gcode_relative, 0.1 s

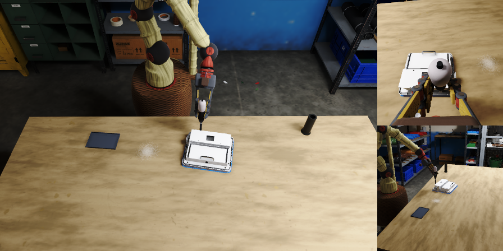R 442 228 924, 65 -10 -76, -13 -99 2, 29. Base. Camera 1373 171 1893, -66 0 -75, 0 100 0

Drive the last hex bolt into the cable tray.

G91 G1 X0.0 Y0.0 Z0.0 A0.0 B0.0 C0.0 S0.0
